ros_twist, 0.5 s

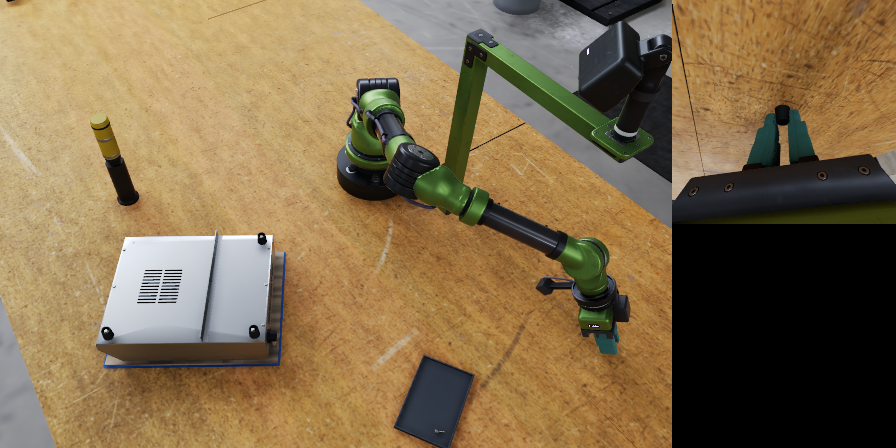R -80 607 27, -25 38 -89, -84 -54 0, 16. Camera 634 804 997, -36 -55 -75, -83 56 -1

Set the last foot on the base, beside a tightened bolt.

twist: {linear: {x: 0.030, y: -0.019, z: 0.040}, angular: {x: 0.00, y: 0.00, z: 0.00}}
gripper: {position: 0.000}
